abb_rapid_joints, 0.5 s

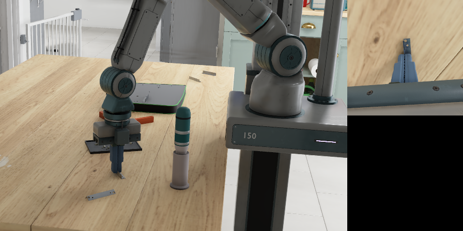R joints 66 44 8 113 -13 24 -80, 292 -401 18, 0 0 -100, -53 85 0, 0. Torso joints 505. Base. Camera 1640 -133 581, -95 -9 -29, -11 99 4
MoveAbsJ [66.2,43.6,7.8,112.9,-13.2,24.3,-80.5], vmax, fine, tool0;
g_MoveTo 0.0;
Set_torso [505.3];
Set_base [0.0,0.0,0.0];

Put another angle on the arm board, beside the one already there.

MoveAbsJ [71.7,39.4,8.3,115.5,-7.2,26.3,-76.9], vmax, fine, tool0;
